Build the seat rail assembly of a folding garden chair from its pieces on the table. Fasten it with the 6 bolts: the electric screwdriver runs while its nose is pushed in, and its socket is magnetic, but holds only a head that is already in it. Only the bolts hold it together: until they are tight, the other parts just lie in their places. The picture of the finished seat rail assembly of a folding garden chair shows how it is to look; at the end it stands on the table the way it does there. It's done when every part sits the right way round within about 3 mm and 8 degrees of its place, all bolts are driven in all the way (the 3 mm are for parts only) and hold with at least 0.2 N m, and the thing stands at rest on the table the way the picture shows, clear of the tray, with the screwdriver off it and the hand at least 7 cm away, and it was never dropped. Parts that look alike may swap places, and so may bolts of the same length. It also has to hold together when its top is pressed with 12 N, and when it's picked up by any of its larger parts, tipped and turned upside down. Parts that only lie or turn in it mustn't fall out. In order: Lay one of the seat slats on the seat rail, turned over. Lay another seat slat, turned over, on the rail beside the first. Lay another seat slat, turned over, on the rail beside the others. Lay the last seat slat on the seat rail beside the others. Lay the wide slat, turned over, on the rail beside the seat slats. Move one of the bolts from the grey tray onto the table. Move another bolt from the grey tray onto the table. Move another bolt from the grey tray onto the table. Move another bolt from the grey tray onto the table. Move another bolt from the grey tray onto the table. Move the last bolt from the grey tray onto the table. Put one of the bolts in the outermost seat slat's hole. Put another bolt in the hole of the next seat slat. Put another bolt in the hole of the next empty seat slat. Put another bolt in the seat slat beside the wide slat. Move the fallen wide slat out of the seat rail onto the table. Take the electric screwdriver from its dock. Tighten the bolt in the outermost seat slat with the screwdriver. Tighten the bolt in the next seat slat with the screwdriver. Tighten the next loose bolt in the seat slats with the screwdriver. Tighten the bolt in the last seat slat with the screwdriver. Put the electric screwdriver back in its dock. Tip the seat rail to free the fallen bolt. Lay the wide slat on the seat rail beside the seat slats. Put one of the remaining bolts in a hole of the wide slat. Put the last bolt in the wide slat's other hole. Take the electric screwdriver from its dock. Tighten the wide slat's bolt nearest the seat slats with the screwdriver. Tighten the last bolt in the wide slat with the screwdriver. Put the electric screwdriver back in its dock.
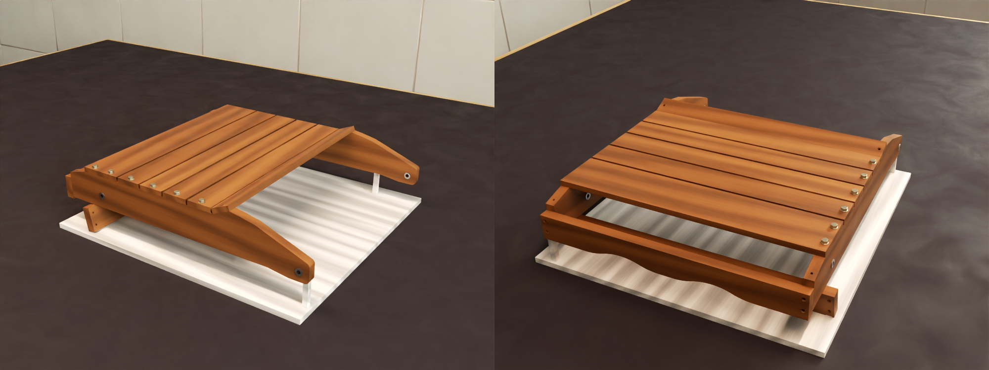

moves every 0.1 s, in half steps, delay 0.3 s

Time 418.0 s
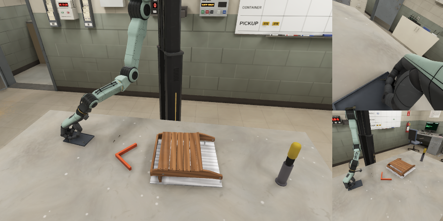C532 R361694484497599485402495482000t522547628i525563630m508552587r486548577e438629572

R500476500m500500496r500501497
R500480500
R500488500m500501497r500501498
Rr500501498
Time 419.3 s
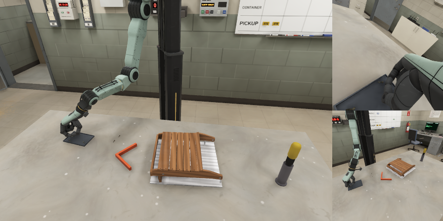C532 R362689484497599485402495483000t522547628i525563631m508553578r486551569e439629573

R603504503509532495500
R603504503508532493500
R602502504508532493500
R603500506509532495500
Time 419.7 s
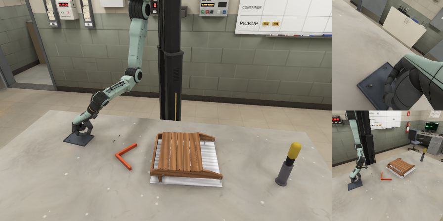C532 R381689485497599489400497503000t522547628i525563631m508553578r486551569e445630573

R604502504511532493500
R590506503508528493500
R570514502507522495500
R543522504505512494500
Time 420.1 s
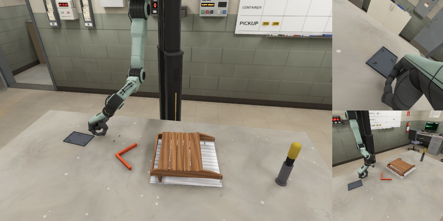C532 R404689486498600495404499527000t522547628i525563631m508553578r486551569e451629568

R517522501502506497500
R504516501501502498500
R500508500
R500502500
